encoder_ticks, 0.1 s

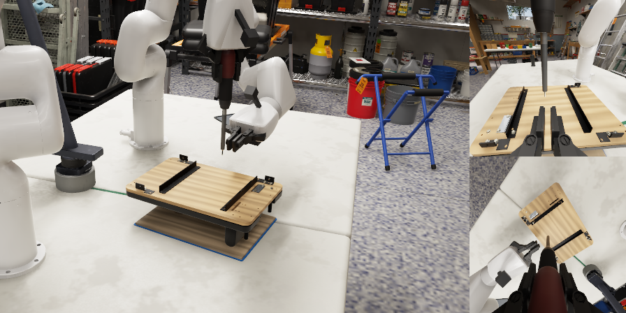R joints -47 -23 74 99 22 88 72, 400 -21 358, 1 0 -100, -73 -68 0, 33. L joints 10 17 -3 132 79 85 -149, 414 46 170, -25 -95 -18, -97 26 0, 8. Camera 670 -1010 610, -22 89 -40, 96 26 5
1510,1787,2889,3170,2294,3049,2864,33,2165,2241,2018,3550,2945,3016,349,8

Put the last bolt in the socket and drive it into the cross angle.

1560,1814,2834,3203,2267,3029,2721,0,2127,2231,1988,3545,2891,3062,354,9
